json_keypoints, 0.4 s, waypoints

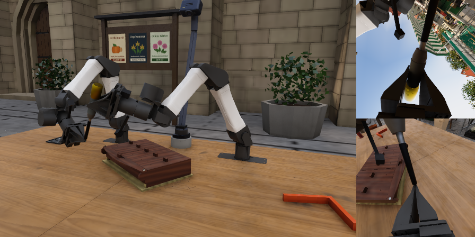R 401 -231 109, 32 79 -53, 93 -38 1, 2. L 426 -164 245, 38 -86 35, 92 30 -27, 29. Camera 1119 433 368, -91 -37 -19, -38 93 1
{"right": {"points": [362.3, -325.4, 172.3, 390.9, -227.0, 108.8, 411.2, -235.3, 109.0]}, "left": {"points": [379.9, -61.0, 203.7, 448.5, -156.2, 238.8, 403.5, -171.1, 251.9]}}

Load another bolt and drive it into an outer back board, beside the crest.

{"right": {"points": [361.8, -325.6, 174.1, 385.8, -223.7, 113.3, 415.4, -235.6, 113.4]}, "left": {"points": [380.1, -61.0, 201.3, 446.9, -157.4, 235.0, 406.5, -171.0, 247.1]}}
